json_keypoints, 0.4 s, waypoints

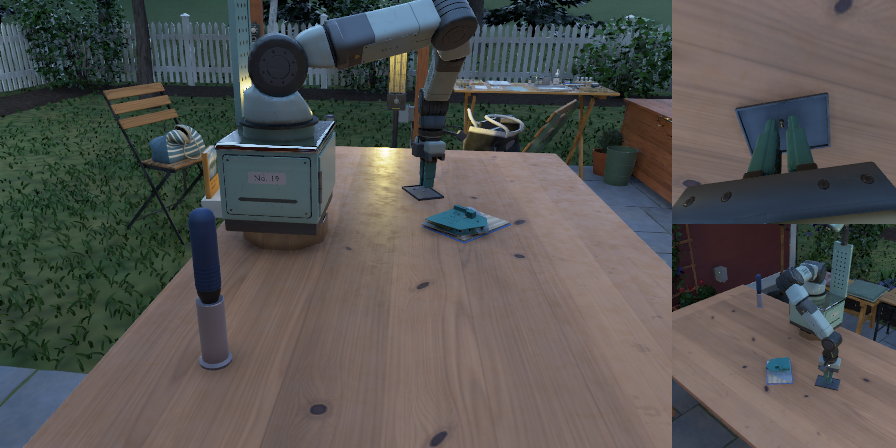R 329 341 792, -1 0 -100, 42 -91 0, 13. Camera 261 -1102 1241, -12 92 -38, 99 13 0
{"arm": {"points": [330.5, 341.6, 912.3, 322.2, 356.1, 792.3, 336.2, 326.2, 792.3]}}

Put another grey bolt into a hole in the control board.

{"arm": {"points": [329.2, 342.3, 896.1, 321.0, 357.0, 776.1, 335.0, 327.1, 776.0]}}
